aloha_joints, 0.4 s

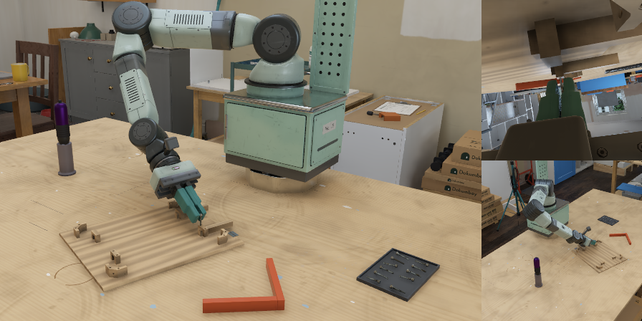R joints 64 83 45 119 15 15 48, 380 17 46, 22 81 -55, -96 27 2, 6. Camera 1094 614 485, -78 -53 -33, -57 82 2
[1.112, 1.457, 0.779, 2.079, 0.257, 0.259, 0.840, 0.07]

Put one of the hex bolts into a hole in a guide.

[1.111, 1.463, 0.776, 2.073, 0.255, 0.259, 0.837, 0.00]
